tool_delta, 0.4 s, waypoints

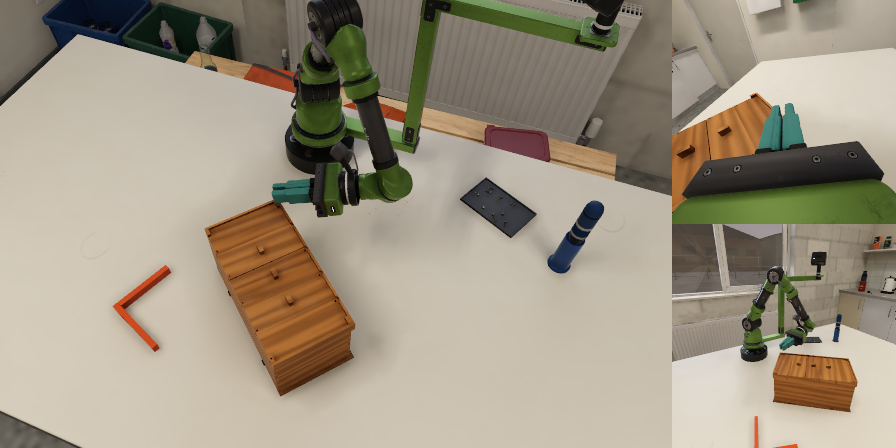R -101 828 659, -98 19 5, 5 0 100, 6. Camera 1014, 1 82 58, 100 -1 0

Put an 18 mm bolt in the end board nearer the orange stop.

R499498501500500500494
